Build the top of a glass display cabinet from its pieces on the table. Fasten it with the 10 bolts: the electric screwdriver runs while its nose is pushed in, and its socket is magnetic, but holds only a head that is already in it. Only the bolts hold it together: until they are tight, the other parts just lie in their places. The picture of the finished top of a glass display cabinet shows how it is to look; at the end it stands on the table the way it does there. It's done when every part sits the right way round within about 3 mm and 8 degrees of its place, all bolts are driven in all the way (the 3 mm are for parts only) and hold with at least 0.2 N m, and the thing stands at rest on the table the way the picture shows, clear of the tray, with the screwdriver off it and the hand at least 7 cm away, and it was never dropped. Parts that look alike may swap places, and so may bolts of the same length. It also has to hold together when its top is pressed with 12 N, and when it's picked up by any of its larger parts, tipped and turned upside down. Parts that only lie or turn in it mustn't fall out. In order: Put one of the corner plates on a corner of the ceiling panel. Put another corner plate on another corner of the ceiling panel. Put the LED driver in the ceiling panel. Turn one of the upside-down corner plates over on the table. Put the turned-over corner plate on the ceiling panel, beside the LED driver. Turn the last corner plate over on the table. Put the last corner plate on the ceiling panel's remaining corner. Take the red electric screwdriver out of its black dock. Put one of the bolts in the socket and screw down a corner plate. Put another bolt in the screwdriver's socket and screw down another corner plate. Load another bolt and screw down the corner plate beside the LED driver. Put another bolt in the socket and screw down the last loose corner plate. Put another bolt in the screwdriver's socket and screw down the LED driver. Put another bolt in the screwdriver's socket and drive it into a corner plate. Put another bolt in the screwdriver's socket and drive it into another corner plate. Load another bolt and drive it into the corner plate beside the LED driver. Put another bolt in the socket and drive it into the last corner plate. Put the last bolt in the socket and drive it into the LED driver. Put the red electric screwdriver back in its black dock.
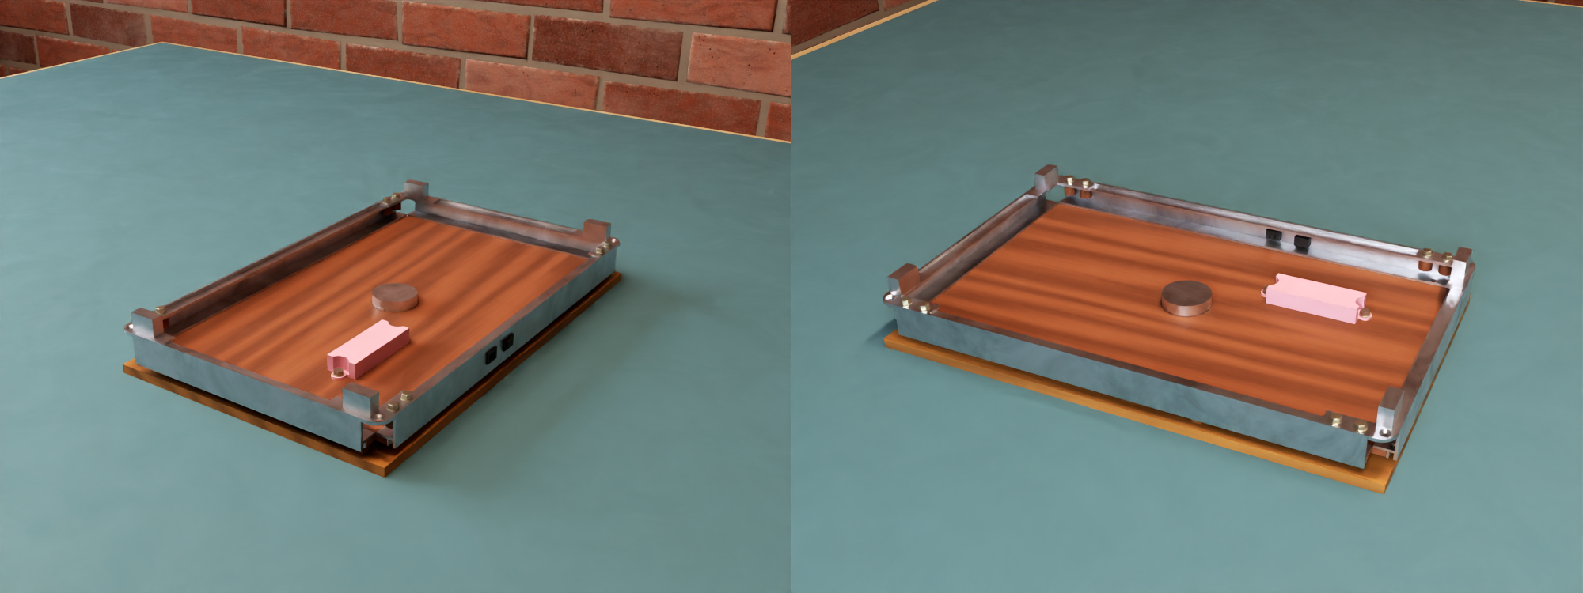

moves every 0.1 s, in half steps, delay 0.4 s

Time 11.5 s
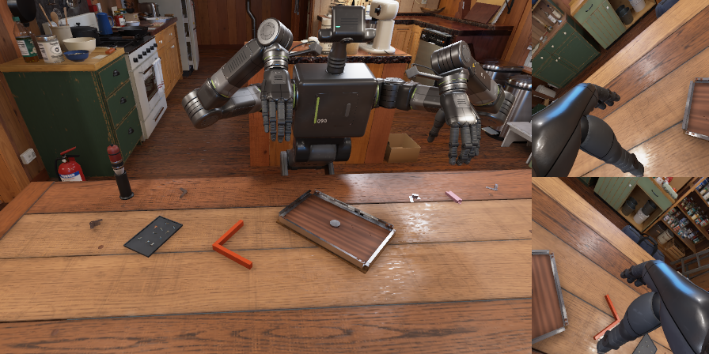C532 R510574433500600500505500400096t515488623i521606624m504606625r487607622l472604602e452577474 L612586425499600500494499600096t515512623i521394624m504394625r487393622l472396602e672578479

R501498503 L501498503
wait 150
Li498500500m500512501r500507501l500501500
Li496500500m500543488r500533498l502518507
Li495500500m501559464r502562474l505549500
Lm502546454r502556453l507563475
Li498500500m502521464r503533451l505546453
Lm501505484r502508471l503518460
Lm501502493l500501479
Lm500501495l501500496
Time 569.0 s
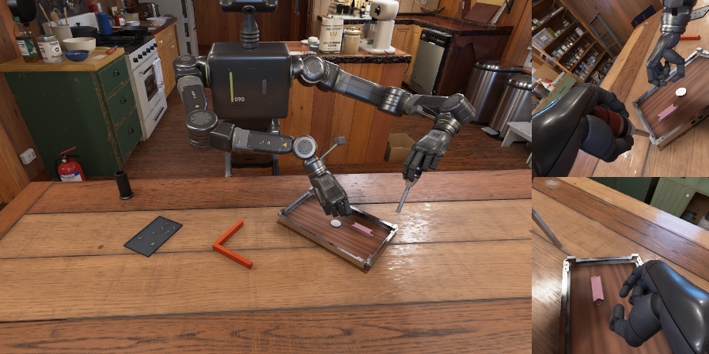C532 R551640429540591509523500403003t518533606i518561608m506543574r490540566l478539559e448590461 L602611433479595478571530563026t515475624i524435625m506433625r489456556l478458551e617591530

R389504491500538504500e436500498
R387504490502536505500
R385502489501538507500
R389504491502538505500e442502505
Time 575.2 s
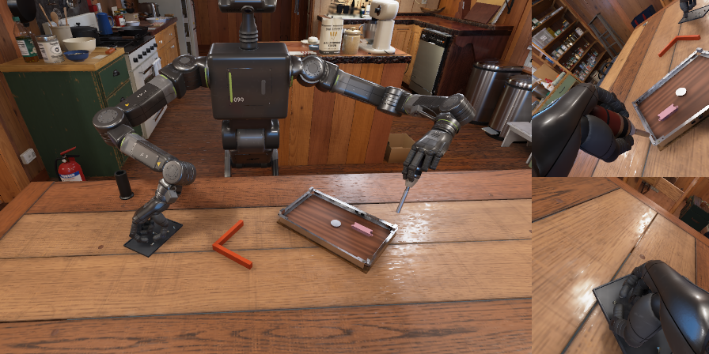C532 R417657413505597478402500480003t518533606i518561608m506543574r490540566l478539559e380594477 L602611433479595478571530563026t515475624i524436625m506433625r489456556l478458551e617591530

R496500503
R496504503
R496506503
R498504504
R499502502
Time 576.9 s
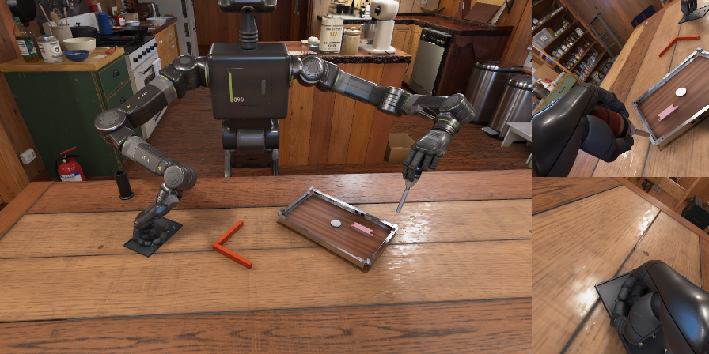C532 R417659413505597477402500479000t518538606i519554608m506543574r490540566l478539559e380595477 L602611433479595478571530563026t515475624i524436625m506433625r489456556l478458551e617591530

Rt500503498i501496497r500500499
Rt501509494i502490493m500500498r500500497l501500498 Lm500514494
Rt502514490i504485489m500500497
Rt502515490i503485489m500500497r500500497l501500497
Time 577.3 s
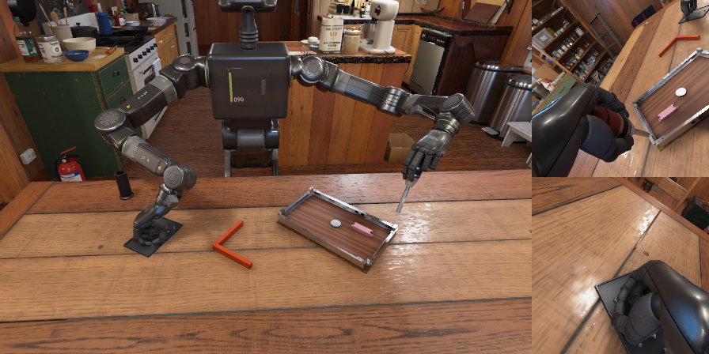C532 R417659413505597478402500479000t518539606i519552608m506543574r490540566l478539559e380595477 L602611433479595478571530563026t515475624i524436625m506433625r489456556l478458551e617591529

Ri503484489m500500497r500500497 Lm499513495
Rm500500497l500500498
R498498504m500500497r500500497l500500498
R499494502m500500497r500500497l500500498
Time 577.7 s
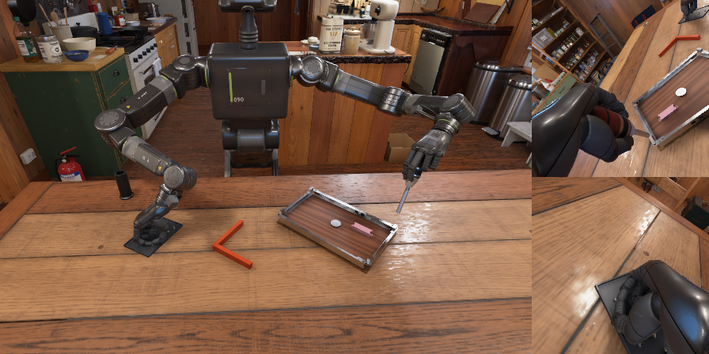C532 R417659413505597478402500479000t518540606i519552608m506543571r490540564l479539558e380595477 L602611433479595478571530563026t515475624i523435625m507433625r489456556l478458551e617591529

R497490501m500500497l500501498
R497480501m500500497r500501497l500501498
R497472501m500500497l500501498
R497466501m500501498l500501498
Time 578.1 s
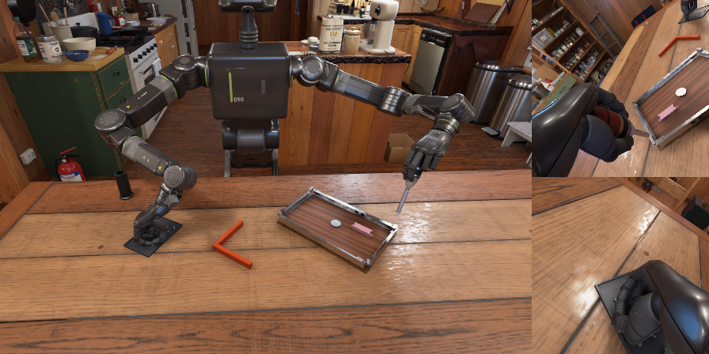C532 R417659413505597478402500479000t518539606i519552608m507543568r490540560l479540555e380595477 L602611433479595478571530563026t515475624i523435625m507433625r489456556l478458551e617591530

R497466501r499501499
R497474501m500501499r499501499l500501499
R498484499m500501499
Rr500501499
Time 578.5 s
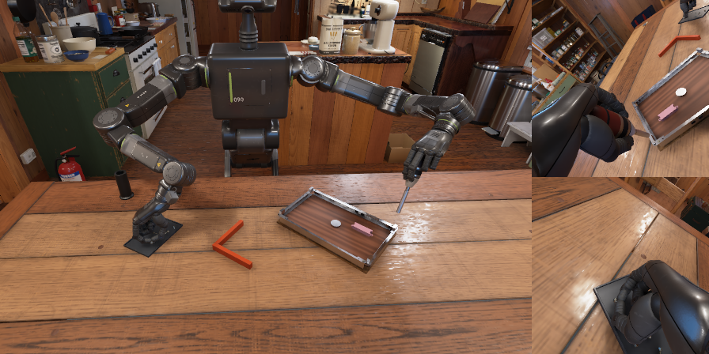C532 R417655413505597477402500479000t518539606i519552608m507543564r490541557l479541553e380594477 L602611433479595478571530563026t515475624i523435625m507433625r489456556l478458551e617591530

hold
hold
hold
hold
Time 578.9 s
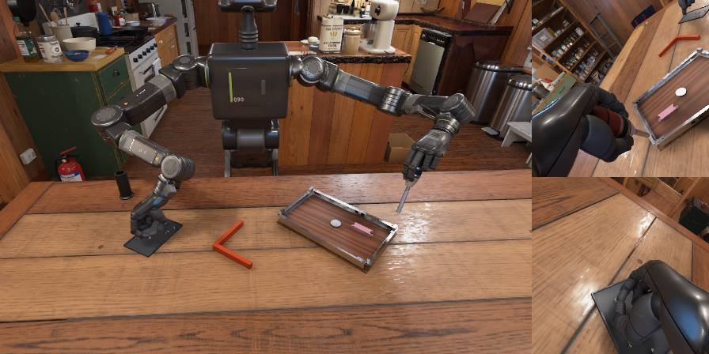C532 R417651413505597478402500479000t518539606i519552608m507545563r490542556l478542551e379592477 L602611433479595478571530563026t515475624i523435625m507433625r489456556l478458551e617591530

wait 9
R498494504500498500500
R498482504500488500500
R499470502498478499500
R501464503498468499500
R505468504498464499500
R508478506498460499500e471476519
R512488508499460497500
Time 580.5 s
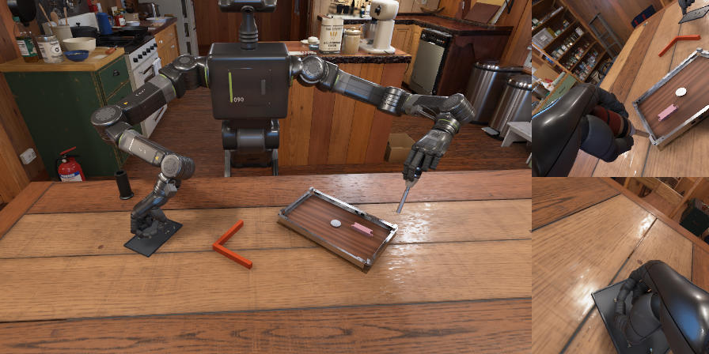C532 R418650413505597478403500476000t518539606i519552608m507545563r490542556l478542551e378592477 L602611433479595478571530563026t515475624i523435625m507433625r489456556l478458551e617591530

R514490509499458497500
R515490510499460497500 L492490503
R513488511498460499500 L480480504
R514488509497460496500 L458472504497500501500
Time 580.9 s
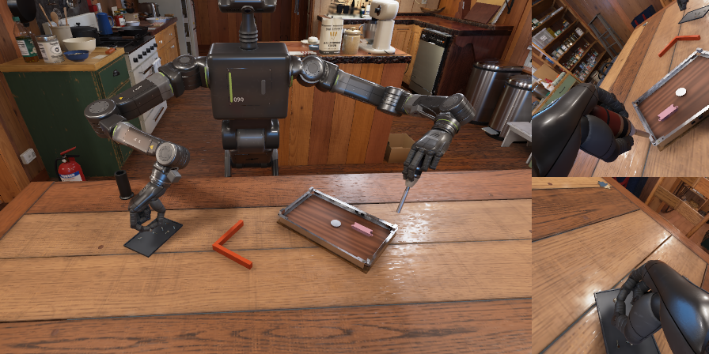C532 R419644413511597479411500454000t518539606i519552608m507545563r490542556l478542551e373588481 L602611433479595478571530563026t515475624i523435625m507433625r489456556l478458551e617591530

R514488509497458496500 L428472503496502503500
R515488510499458497500 L403478504498504504500
R515488510498460499500 L395478505498506504500
R516488508497460496500e482482520 L395478507498506504500
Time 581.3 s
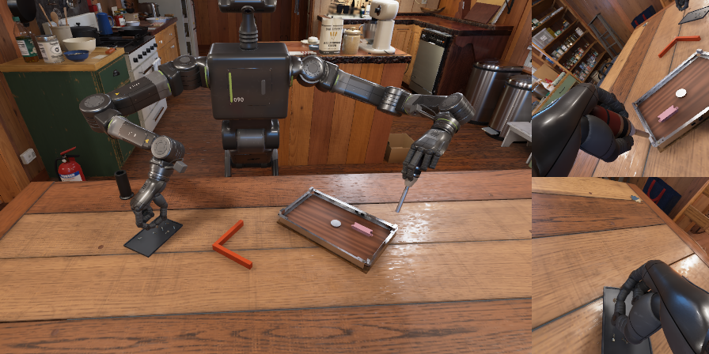C532 R422643415517597482427500431000t518539606i519551608m507545563r490542556l478542551e368585485 L601610433479595478571530563026t515475624i523435625m507433625r489456556l478458551e617590530

R514488507498460495500 L395480505496506505500
R513488506499460493500 L394482504496504505500
R512490508501462489500 L395482505497504505500
R512490508501464485500 L397480506497504505500
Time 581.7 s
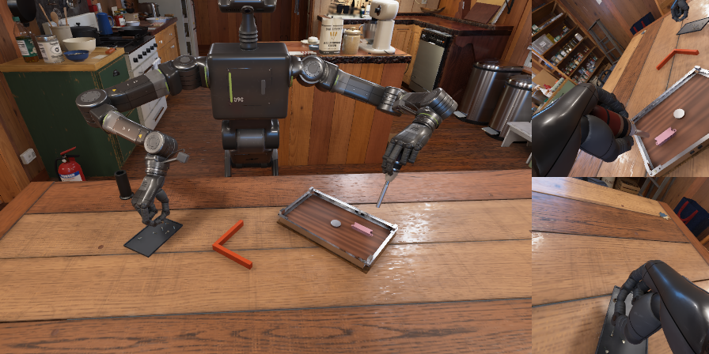C532 R426640416522597487450500414000t518539606i519551608m507545563r490542556l478542551e363583490 L584606433477595478572532561026t515475624i523435625m507433625r489456556l478458551e617591530

R513490506502464481500 L397480506497506505500e484514464
R513490506503464479500 L399480507
R513490506503464479500 L399480507496504503500i499510497
R513490506501464479500 L395480507496506505500
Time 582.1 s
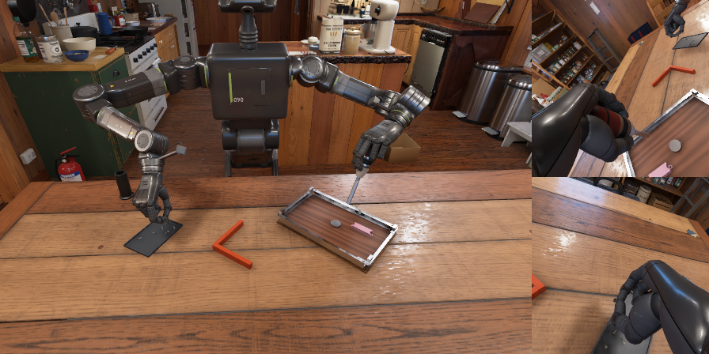C532 R429639418531595495478502402000t518539606i519551608m507545563r490542556l478542551e359579495 L561602434473593477573536558026t515475624i523435625m507433625r489456556l478458551e615595525

R513490506501464480500 L393480506497506505500
R513492504502464481500 L394480504497504505500
R515492505502464481500 L393482506497504505500
R515492505503464479500 L395480507496504505500
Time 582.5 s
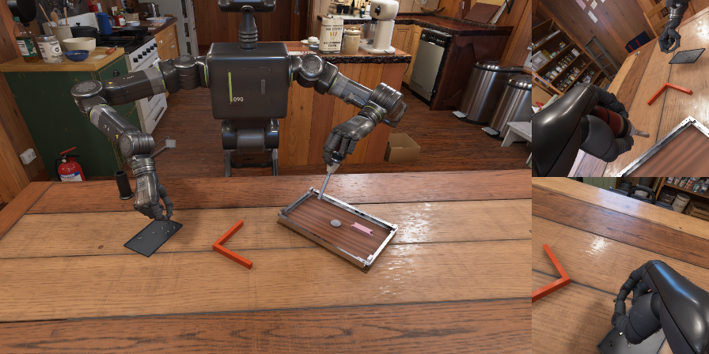C532 R432637419542591504500505400000t518539606i519551608m507545563r490543556l478542551e358578497 L543600435471593476574538556026t515475624i523436625m507433625r489456556l478458551e612597518

R515490505501464479500 L397478506496506503500
R519488507503466479500 L396478508496506503500
R521488508504470478500 L396480508497504505500
R523488511508476475500 L396482510497504505500
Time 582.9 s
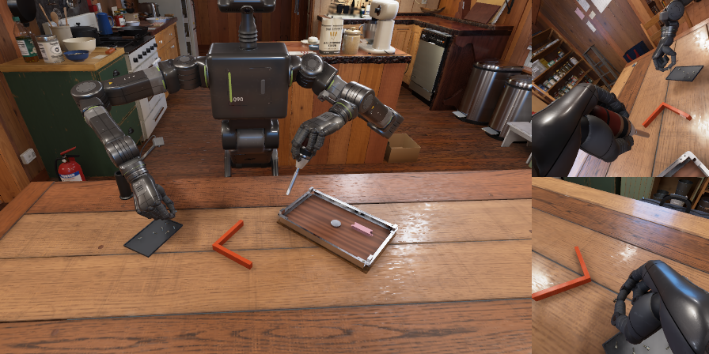C532 R435636420550585517525505403000t518539606i519551608m507545563r490543556l478542551e358579497 L522597435467591476575541552026t515475624i524436625m507433625r489456556l478458551e604602506

R525486512512484470500 L394482509497504505500
R529484514516492468500 L397484506496504505500
R532484513518498467500 L400484505496504505500
R533484514519500469500e512522494 L410486503498504504500
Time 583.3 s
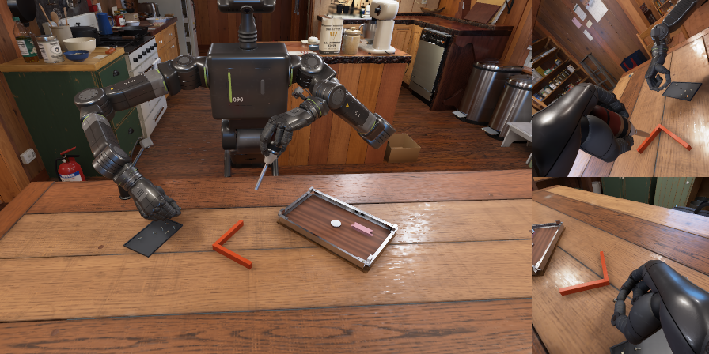C532 R439634421557576531546502411000t518539606i519551608m507545563r490543556l478542551e361584494 L501593436464590475575544549026t515475624i524436625m507433625r489456556l478458551e592605492

R532484513517500473500 L423494503498504504500
R525488512516500476500 L443504499
R520492510511500481500 L464518496
R515492510509500486500 L480522495
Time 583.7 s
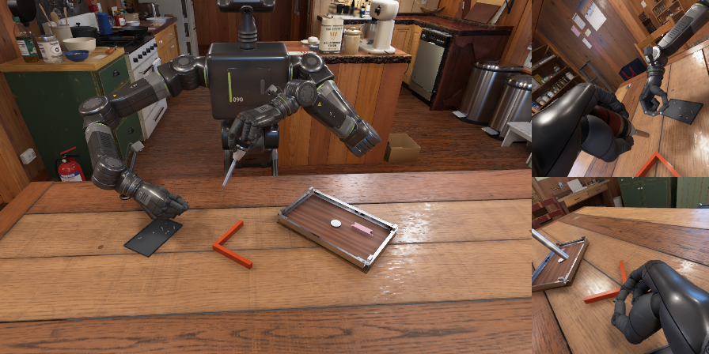C532 R444631424568559543553500415000t518539606i519551608m507545563r490543556l478542551e364590492 L480591437461588475575547546026t515475624i524436625m507433625r489456556l478458551e577606481

L493514497
hold
hold
hold
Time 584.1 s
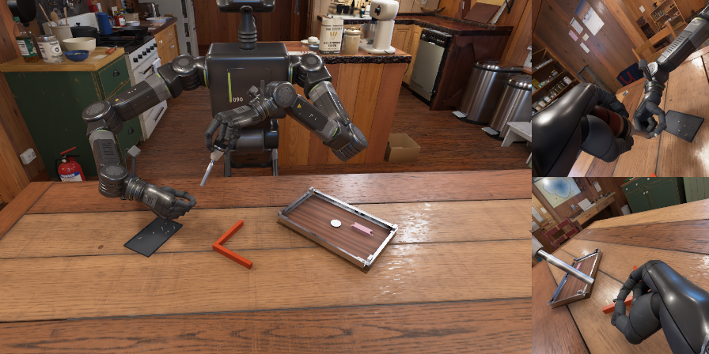C532 R449628426577542548553500415000t518539606i519551608m507545563r490543556l478542551e366594491 L466592436459588475576548544026t515475624i524436625m507433625r489456556l478458551e566607476

R502498501
hold
hold
hold
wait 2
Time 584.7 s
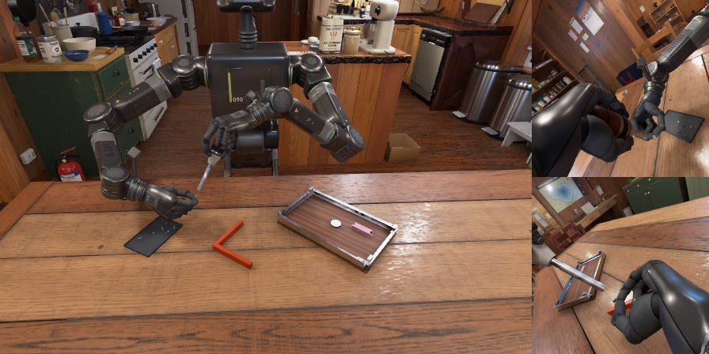C532 R450628427578539549553500415000t518539606i519551608m507545563r490543556l478542551e366595492 L465594435459588475575548545026t515475624i524436625m507433625r489456556l478458551e565608477

hold
hold
hold
hold
hold
hold
Rt503516490
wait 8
L501498503
L498506504
L493514505
L493518505
L493516505
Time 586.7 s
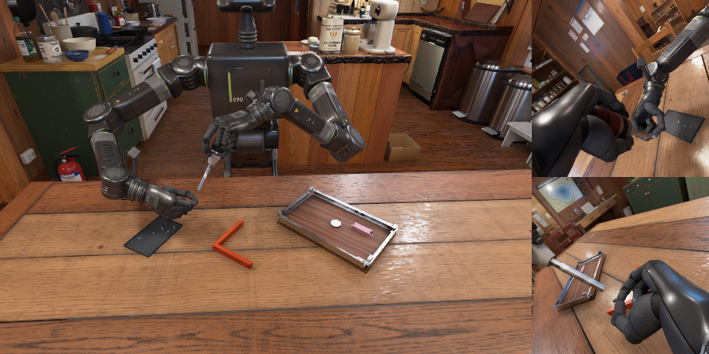C532 R451628427578539549553500415000t518539606i519551608m507545563r490543556l478542551e366595491 L465594435459588475575548545026t515475624i524436625m507433625r489456556l478458551e565608477

R501496503
hold
hold
hold
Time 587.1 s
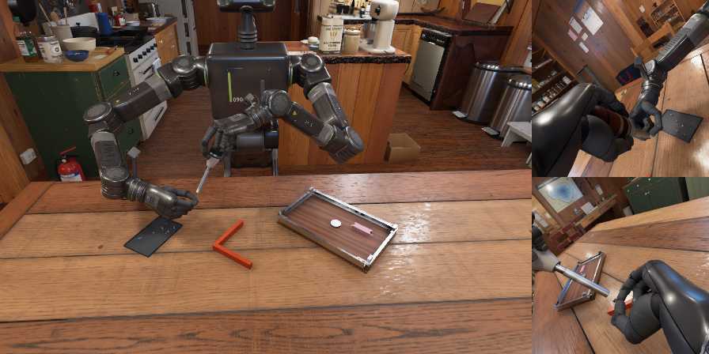C532 R450628427578539549553500415000t518539606i519551608m507545563r490543556l478542551e366595491 L464597436459588475575548545026t515475624i524436625m507433625r489456556l478458551e564611478

hold
hold
hold
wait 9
Rt503516489
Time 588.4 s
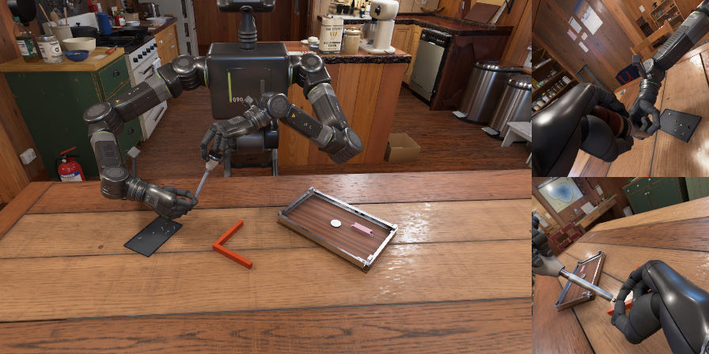C532 R450627427578539549553500415000t518539606i519551608m507545563r490543556l478542551e366594492 L463598436459588475575548545026t515475624i524436625m507433625r489456556l478458551e564611478

hold
Lt501471490
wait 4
L500498500m499513495
L498502499
L496504500
L497504501
L499502502
L501500503
L499498502
hold
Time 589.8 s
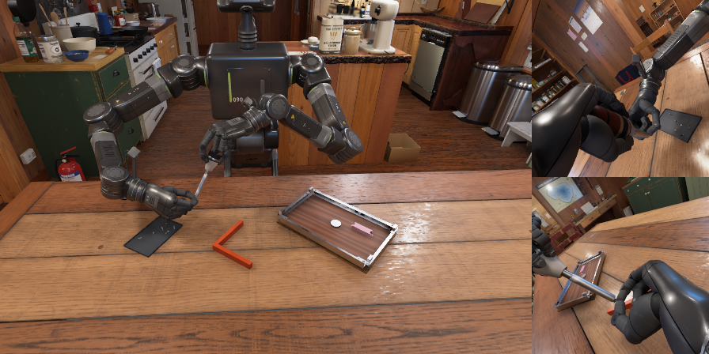C532 R450628427578539549553500415000t518539606i519551608m507545563r490543556l478542551e366594492 L463599435459588475575548545026t515475624i524436625m506433625r489456556l478458551e564611478

L501498498
L504500497
L505500498
L506500501
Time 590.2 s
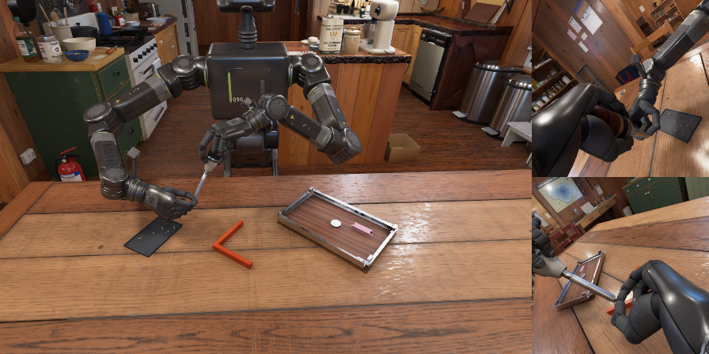C532 R450628427578539549553500415000t518539606i519551608m507545563r490543556l478542551e366595492 L462599436459588475575548545026t515475624i524436625m506433625r489456556l478458551e563611478

L505502504
L503502508
L501500507
L497498505
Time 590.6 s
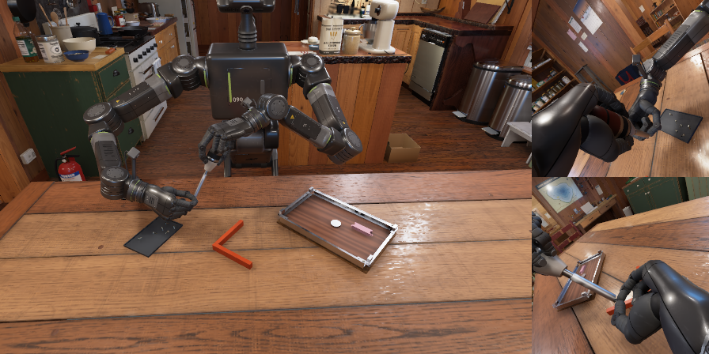C532 R450628427578539549553500415000t518539606i519551608m507545563r490543556l478542551e366595492 L462599435459588475575548544026t515475624i524436625m506433625r489456556l478458551e564611478

hold
L500498500
L503498499495510497500
L502498501488524492500
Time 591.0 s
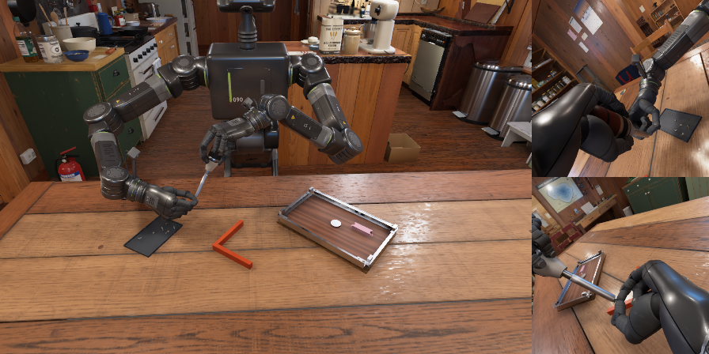C532 R450628427578539549553500415000t518539606i519551608m507545563r490543556l478542551e366595492 L463599436459588475575548545026t515475624i524436625m506433625r489456556l478458551e564612478

L502498501484532488500
L501498503482536487500
L501498503481536489500
L501498503481536489500
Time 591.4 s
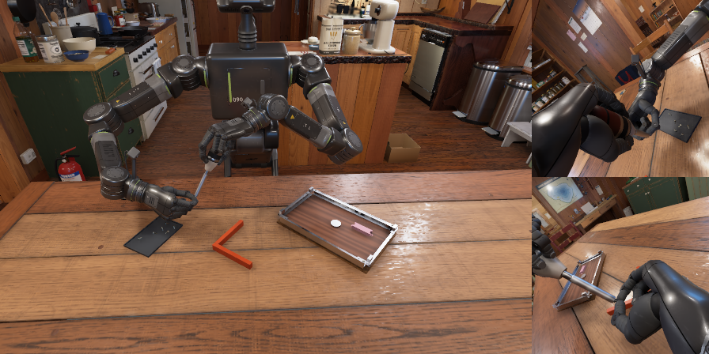C532 R450628427578539549553500415000t518539606i519551608m507545563r490543556l478542551e366595492 L462599436459588475577548542026t515475624i524436625m506433625r489456556l478458551e564611478

L504498502481536489500
R502498501500500500500 L504496502479538488500
L503498504480538486500i498510496
R501498503 L501498503482536487500
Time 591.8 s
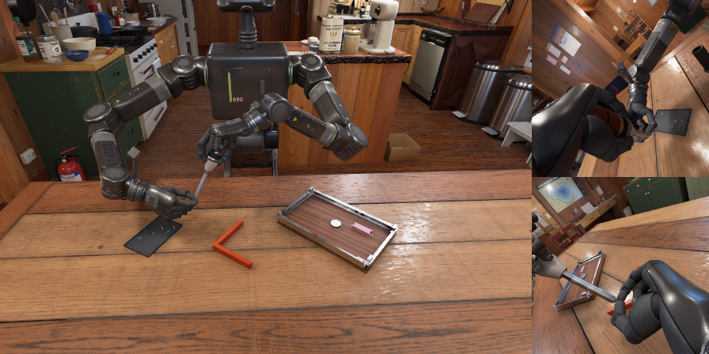C532 R450628427578539549553500415000t518539606i519551608m507545563r490543556l478542551e366595492 L462599436460588474587545518026t515475624i524436625m506433625r489456556l478458551e567606476

L501498503482536487500
Ri503485489 L501498503481536489500
L501498503481536489500
L501498503482536487500
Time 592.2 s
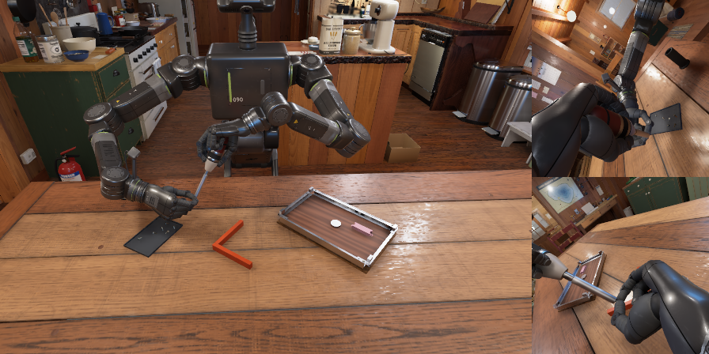C532 R451627427578539549553500415000t518539606i519551608m507545563r490543556l478542551e366595491 L463600436461588472592538490026t515475624i524436625m506433625r489456556l478458551e566601473

L501498503480536486500
L501498503482536487500
L504498502482536487500t500471489
L504498502482536487500
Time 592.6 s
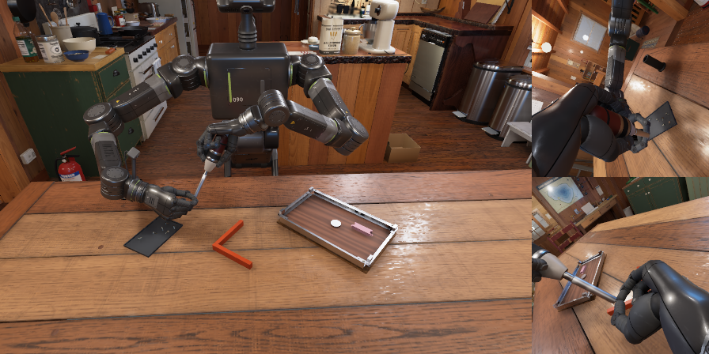C532 R450627427578539549553500415000t518539606i519551608m507545563r490543556l478542551e366595492 L462600436461587471589528463025t515475624i524436625m506433625r489456556l478458551e563598470

L504498502485528490500
L501498503t500471490
hold
hold
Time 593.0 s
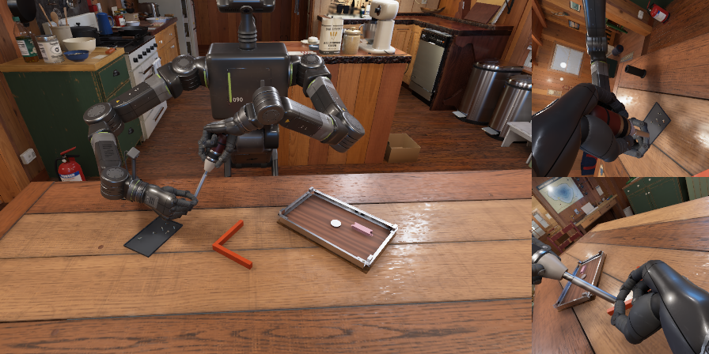C532 R450628427578538549553500415000t518539606i519551608m507545563r490543556l478542551e366595492 L463600436461587470578514439025t515475624i524436625m506433625r489456556l478458551e559593467

hold
Li499510497e482524505
hold
hold
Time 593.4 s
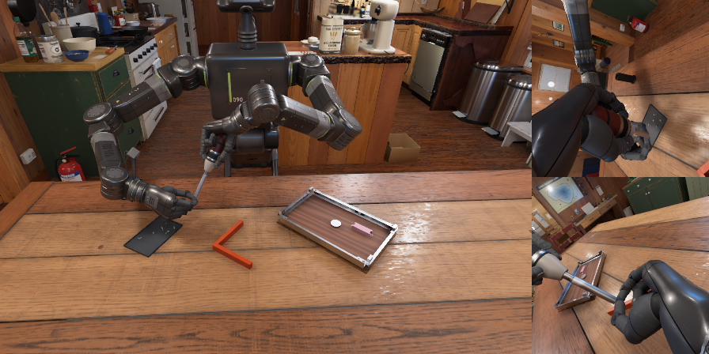C532 R450628427578539549553500415000t518539606i519551608m507545563r490543556l478542551e366595492 L463600436461587469570506429025t515475624i524435625m506433625r489456556l478458551e556591466

hold
hold
hold
hold
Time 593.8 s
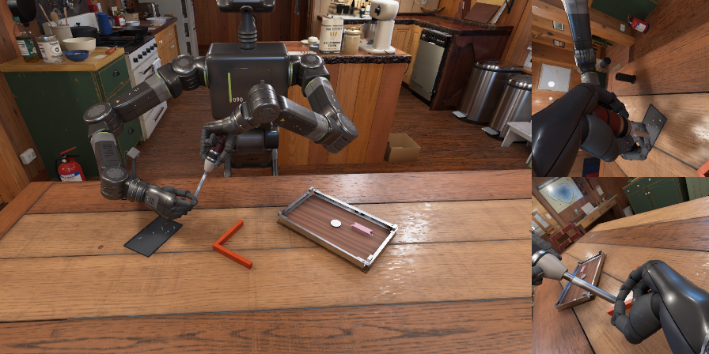C532 R450628427578538549553500415000t518539606i519551608m507545563r490543556l478542551e366595492 L463600436461587469571506429025t515475624i524436625m506433625r490456556l478458551e554594467

hold
hold
Lt499471489
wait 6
Rt502514491i502488491
R502500501t502510494i502491494r500501499l500500499e504510500
Rt501507496i501494496
R500502500t501505497i501495497e506516501
R500500500t501504497i501497498
Rt501503498i500498498r500500501l501500501 Lt500471490
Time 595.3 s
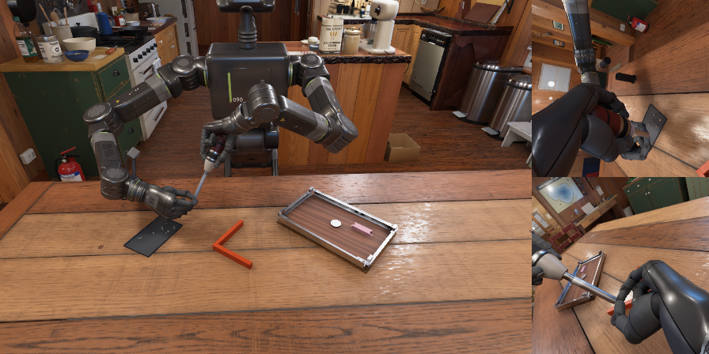C532 R450628427578539549553500415000t518539606i520551608m507545563r490543556l478542551e366595492 L463600436461587469571506429025t515475624i524436625m506433625r490456556l478458551e554594467

R500500500t501502498i500498499m500500502r500499502
R498504499i500499499m500499503r500499503l501499502
R496510498t499501499m500499504r500499503l501499503
R495512497m500499503r500499503
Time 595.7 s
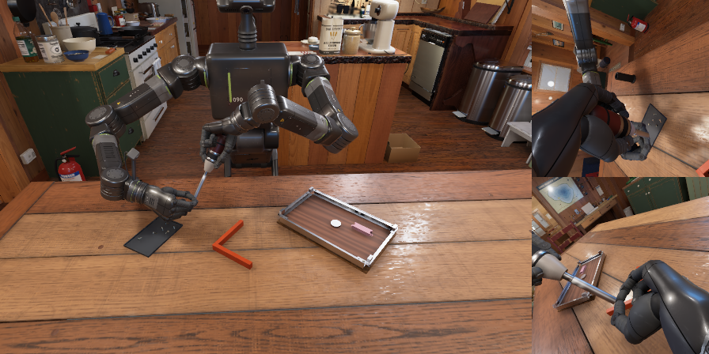C532 R450628426578538549553500415000t518539606i520551608m507545563r490543555l478542550e367597492 L463601436461587469571506429025t515475624i524436625m506433625r490456556l478458551e554594467

R495512497m500500503r500499503l500499503
R495512497m500500503 Lt500471489
R496510498r500499502l500499502
Rm500500502
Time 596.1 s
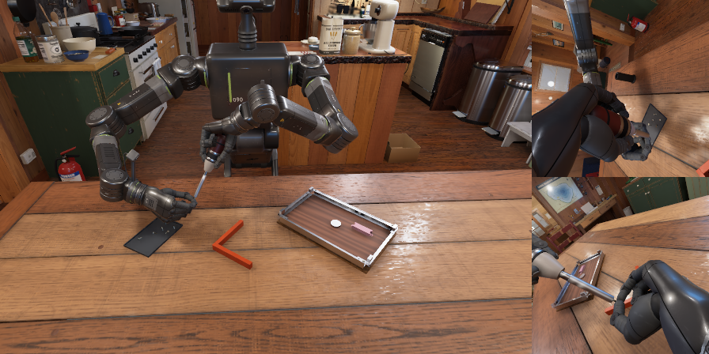C532 R450629426578539549553500415000t519539606i519551608m507544565r490542558l479541552e367598492 L463600436461587469571506429025t515475624i524436625m506433625r490456556l478458551e554594467

Rr500500501
Rr500500501l500500501
Rm500500501
hold
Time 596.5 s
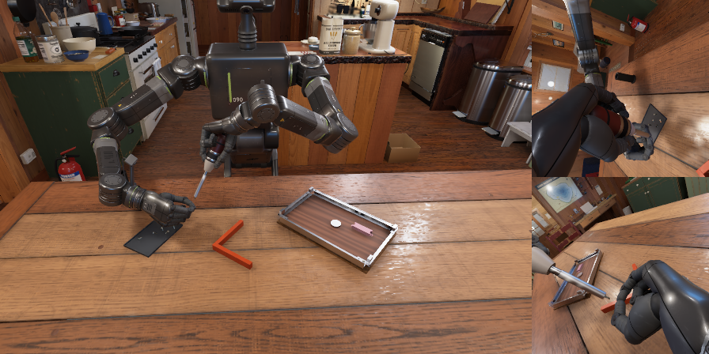C532 R448632425578538549553500415000t518539606i519551607m507544569r490541561l479540555e368599491 L463600436461587469571506429025t515475624i524436625m506433625r490456556l478458551e554594467

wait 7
Lm500514494
hold
hold
hold
hold
hold
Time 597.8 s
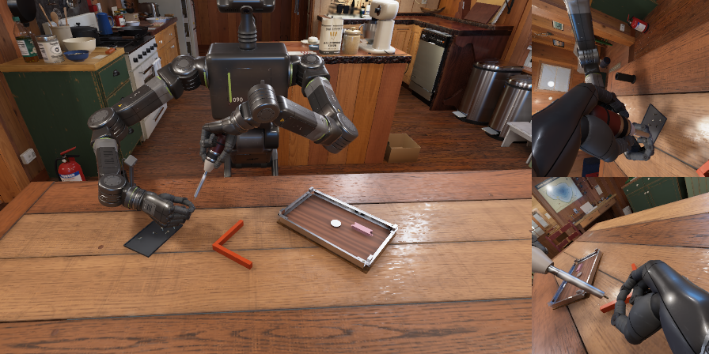C532 R448632425578539549553500415000t518539606i519551607m507544571r490541563l478540557e368599491 L463600436461587469571506429025t515475624i524436625m506433625r490456556l478458551e554594467

hold
hold
Rr500500501
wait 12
R509498504496498505500t500499500i500501500m500500501 L514498502502498496500
R521500508492498512500t499497501i499504501m500500502r500500501l500500501 L534502503508492493500
R534500512487496518500t500495501i499509501r500500502l500500502 L559506502512484488500
R547502518483494525500t500494501i499509501m499500502l500499502 L580510500519478483500
R552500521479492530500t500496500m499500502r500500502 L591512499521474479500t501471489
R555500524478490532500 L594512498524474478500
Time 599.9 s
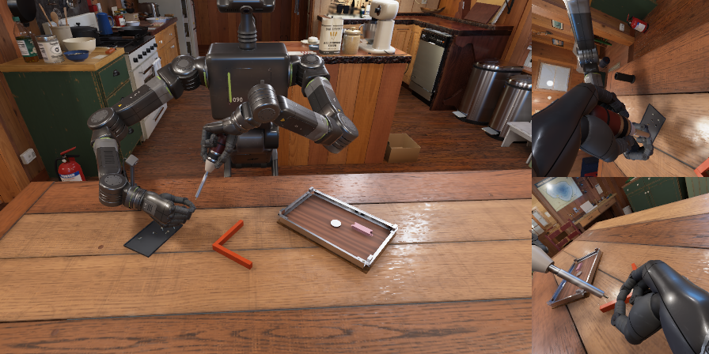C532 R449632425577541549554500416000t518539606i519551607m507544571r490541563l478540557e368599491 L464601436463588469571506430025t515475624i525436625m507433625r490456556l478458551e555594467

R555502524476490531500m500500501 L595512501522474477500
R557504525476492531500i500500499l501500501 L595512501524474478500
R557504525475492533500 L593514500522474477500
R557502525476492531500e518458462 L589514498521476479500
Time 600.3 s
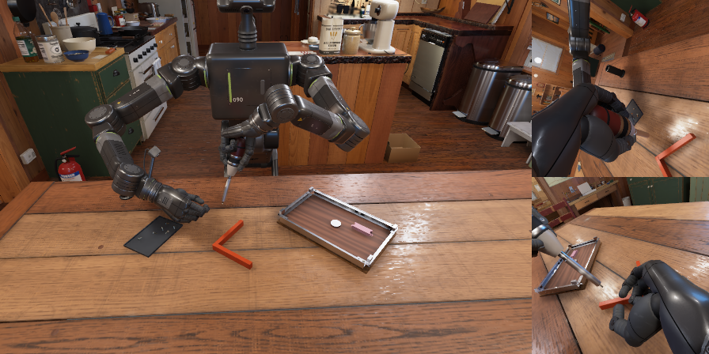C532 R457634428566559546557500418004t518533606i518561608m506543574r490541566l478539559e368596489 L480604436477594476582505443025t515475624i525436625m507433625r490456556l478458551e563593469

R557502525476492531500 L583514498520478481500e541486515
R557504525475492530500 L572514499517480484500
R557506525473490529500 L549518499512486488500
R557508525473490529500 L525526503
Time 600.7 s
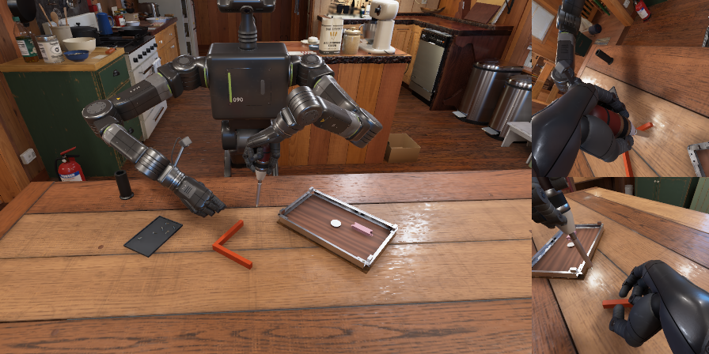C532 R468636432549578539562500422004t517533606i518561608m506543574r490541566l479539560e370590484 L499607436495599489591500458025t515475624i525436625m507433625r490456556l478458551e574592472

R553508523474492527500 L507526503502498496500
R551508522474492527500
R545508522477494525500
R540506519479494521500 L499496502
